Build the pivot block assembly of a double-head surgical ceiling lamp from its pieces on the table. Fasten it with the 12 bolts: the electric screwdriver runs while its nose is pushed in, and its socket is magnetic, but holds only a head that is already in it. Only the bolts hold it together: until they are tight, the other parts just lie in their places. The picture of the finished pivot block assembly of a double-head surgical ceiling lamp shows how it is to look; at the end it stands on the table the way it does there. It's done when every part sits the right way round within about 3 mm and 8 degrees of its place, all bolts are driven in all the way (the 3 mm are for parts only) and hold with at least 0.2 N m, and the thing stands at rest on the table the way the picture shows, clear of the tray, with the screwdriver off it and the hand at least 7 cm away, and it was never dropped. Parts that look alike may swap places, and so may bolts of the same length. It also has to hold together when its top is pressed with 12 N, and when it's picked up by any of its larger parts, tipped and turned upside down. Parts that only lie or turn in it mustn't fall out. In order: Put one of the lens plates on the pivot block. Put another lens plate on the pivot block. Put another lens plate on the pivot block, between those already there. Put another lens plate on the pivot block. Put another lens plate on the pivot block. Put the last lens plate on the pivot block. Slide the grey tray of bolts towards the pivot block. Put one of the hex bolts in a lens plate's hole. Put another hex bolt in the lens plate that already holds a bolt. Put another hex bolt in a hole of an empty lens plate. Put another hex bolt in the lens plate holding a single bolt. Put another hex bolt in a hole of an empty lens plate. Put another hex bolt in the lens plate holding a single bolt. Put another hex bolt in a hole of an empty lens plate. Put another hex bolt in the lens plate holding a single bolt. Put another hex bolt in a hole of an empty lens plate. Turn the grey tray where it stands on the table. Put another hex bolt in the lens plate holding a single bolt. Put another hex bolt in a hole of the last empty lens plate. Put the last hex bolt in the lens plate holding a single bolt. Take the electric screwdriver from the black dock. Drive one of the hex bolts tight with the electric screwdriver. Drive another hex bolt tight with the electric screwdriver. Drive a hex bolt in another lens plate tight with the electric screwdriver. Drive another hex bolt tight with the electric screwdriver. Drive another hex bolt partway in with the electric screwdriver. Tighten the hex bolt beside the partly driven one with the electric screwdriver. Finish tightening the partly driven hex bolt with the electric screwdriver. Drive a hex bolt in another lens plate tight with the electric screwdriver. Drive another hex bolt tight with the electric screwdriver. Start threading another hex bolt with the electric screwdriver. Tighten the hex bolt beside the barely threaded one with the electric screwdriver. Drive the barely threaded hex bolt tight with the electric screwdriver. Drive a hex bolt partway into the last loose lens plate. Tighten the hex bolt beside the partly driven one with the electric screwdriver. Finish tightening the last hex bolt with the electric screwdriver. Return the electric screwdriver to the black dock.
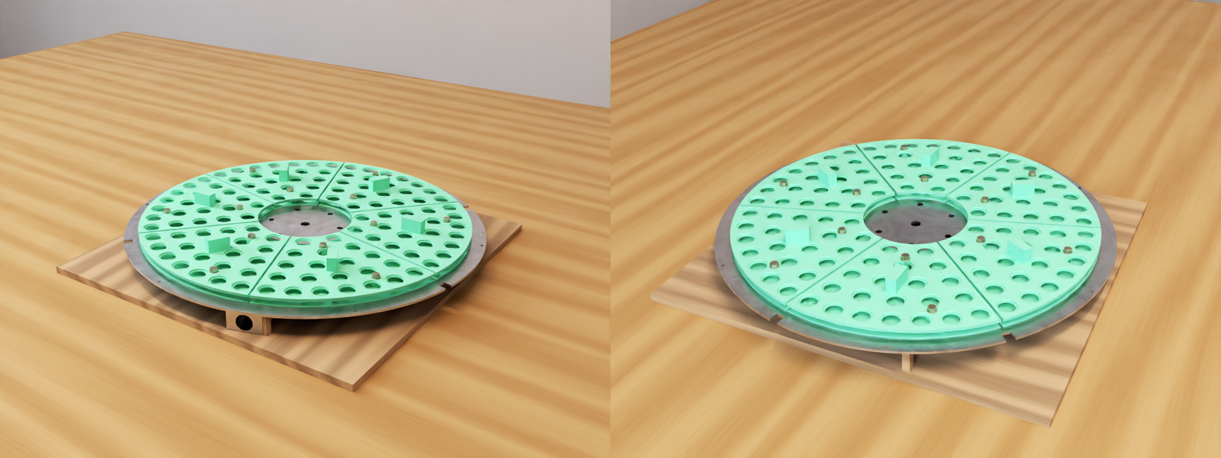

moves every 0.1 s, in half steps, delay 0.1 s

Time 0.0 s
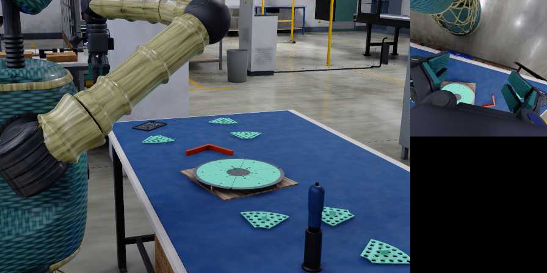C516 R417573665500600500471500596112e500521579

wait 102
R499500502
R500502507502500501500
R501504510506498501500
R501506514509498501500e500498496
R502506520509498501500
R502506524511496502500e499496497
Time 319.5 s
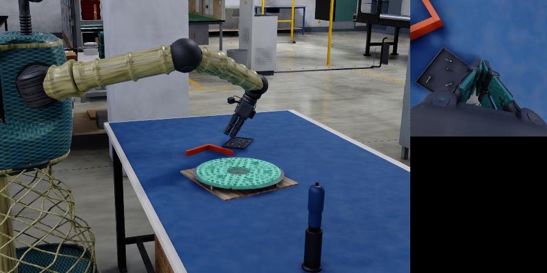C516 R526651797453588501501499600002e482559709

hold
hold
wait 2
R500498500500506500500
R500498500500514500500
R498500499500530500500
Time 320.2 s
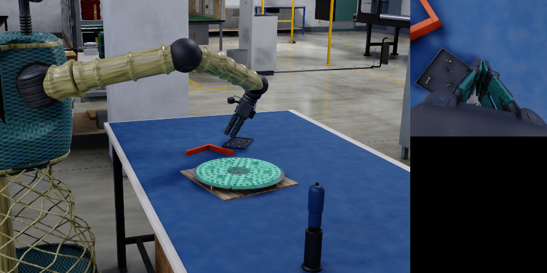C516 R526651797453588503506499600002e482559708

R499500497500544500500
R500498496500554500500e494490446
R500496496500560500500
R500500496500556500500
R502500497502548501500
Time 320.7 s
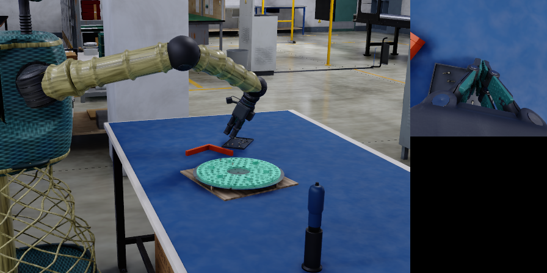C516 R526652796460588524552500586002e480555696

R502502497503532499500
R499504497501518498500e495500481
R501506498
R500506500
R499504502500500500500
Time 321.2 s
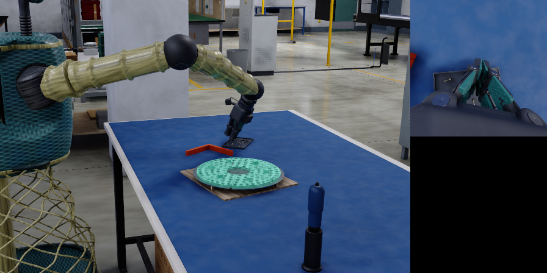C516 R527653795465588531565500576002e478554691

R499506502
R499506502
R499504502500500500514
R499500502500500500503
hold
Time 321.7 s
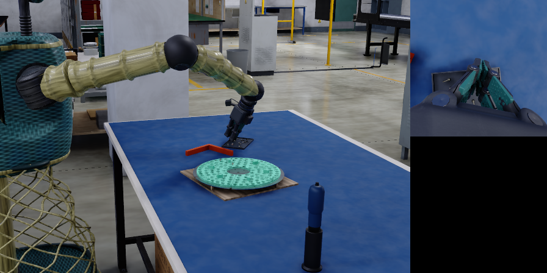C516 R527654795465588531565500576008e479555692

R500498500
R500494500
R500494500
R499494502
hold
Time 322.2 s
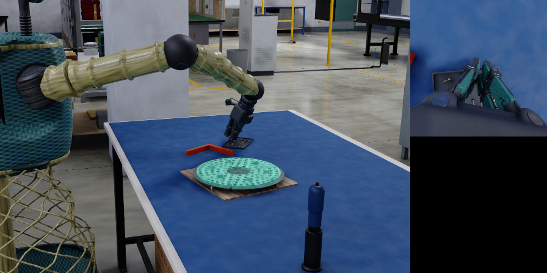C516 R527653795465588531565500576008e478554692

R499494502
R500492500504500505500
R502492497508500509516
R506494494515500518500
R506492494520500525521
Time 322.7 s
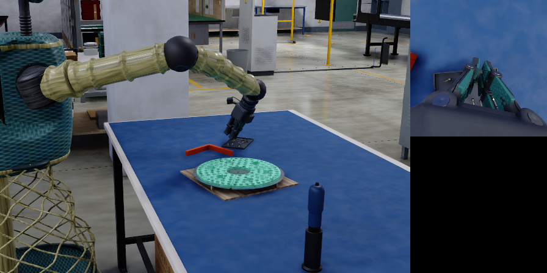C516 R527651795458583536565500576026e479558689

R509492492527500534500
R510492490534500541507e514594480
R510498490538500543500
R511502488538500543503
R509502492534500538500
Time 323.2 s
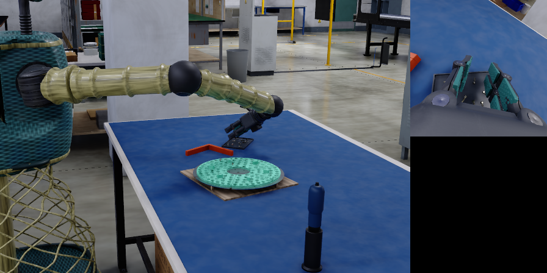C516 R530650792434550556565500576042e482580686

R507500495528500532500
R505500496521500524500
R504502498513500517500
R500500500507500508500
hold
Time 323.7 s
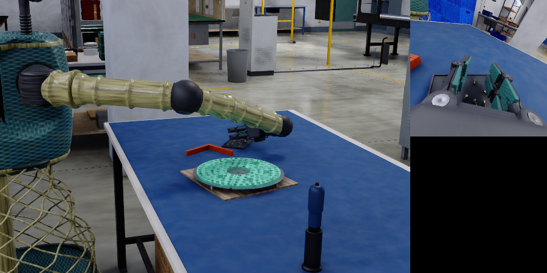C516 R532650791427527562565500576042e483592689

hold
hold
R500500500
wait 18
R499500502502500501468
R499502502502502501500
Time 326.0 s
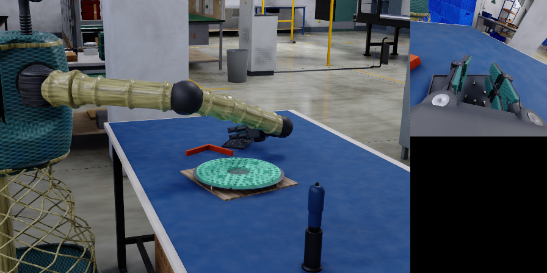C516 R532650791427527563565500576042e483592689

hold
R500502500
R500504500500502500500
R500506500
R500506500500502500500
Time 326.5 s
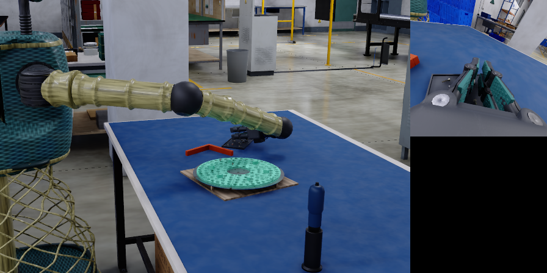C516 R532651791428526564566500575010e483593688

R499506502
R499508502
R500508500
R498506499
R498504499e499510497
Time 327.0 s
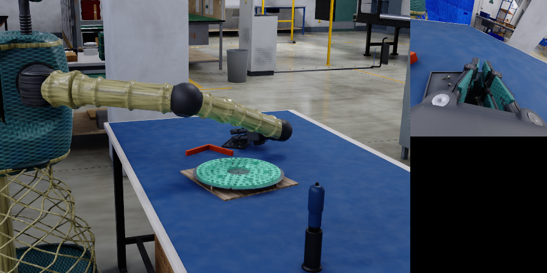C516 R532653791428526564567500575010e483594689

R499504502
R499506502
R499500502
hold
hold
hold
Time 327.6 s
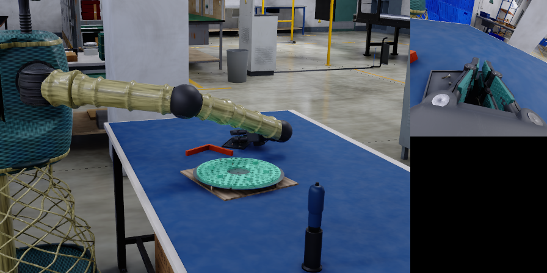C516 R532653791428526564567500575010e482595688

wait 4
R500500500500500500495
R500500500500500500495
R499500502500500500494
hold
R499498502
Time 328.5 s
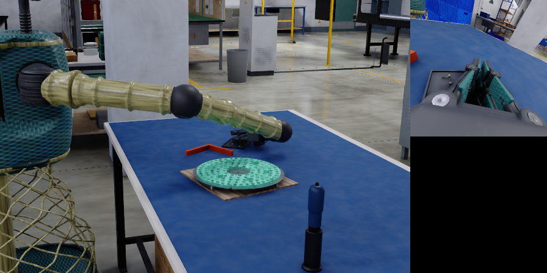C516 R532653791428526564567500575006e482595689

R500496500
R500490500
R498486499
R497482501
R499480502
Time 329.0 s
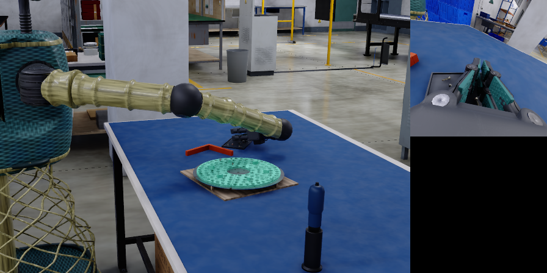C516 R532651791428526564567500575006e482593688

R500480500
hold
hold
hold
hold
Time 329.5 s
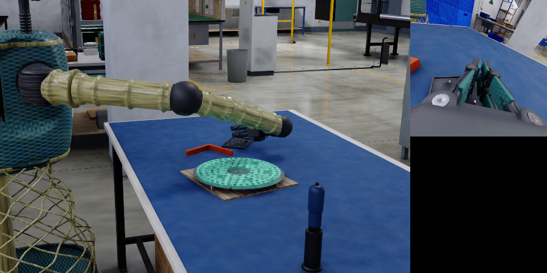C516 R532648791428526564567500575006e482592687

R499498502
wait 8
R499496502
R499492502
R500484500
R500476500
R498468496497500498500
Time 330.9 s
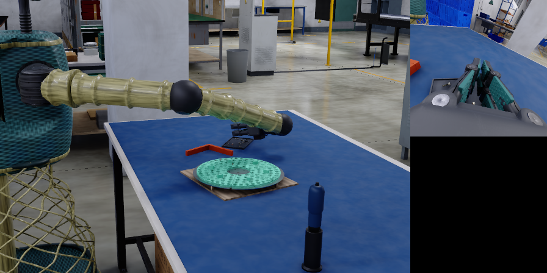C516 R532645791428526564567500575006e482590687

R494464490496500495500
R488462477492500491500
R484466463487500486500
R479470449481500480500e478442434
R474476437478500474500
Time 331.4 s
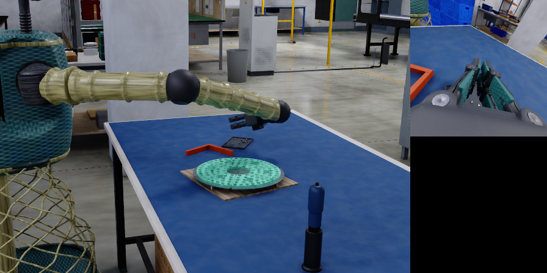C516 R529637783432540561567500574006e479578675

R470482425474500469500
R464488414469500466500
R461494411467500465500e450428415
R461496408465500464500
R463500407465500464500e443440423
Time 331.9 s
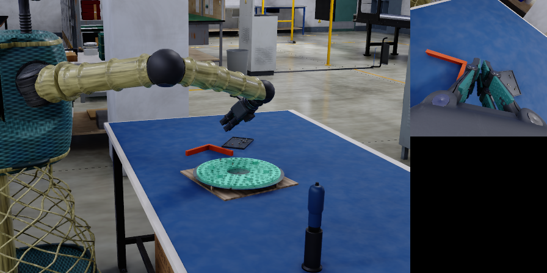C516 R519634761450573547568499574006e466558652

R463500407465500464500
R463500407465502464500
R462500406463502465500e436460435
R461502408464502466500
R463504407467502469500
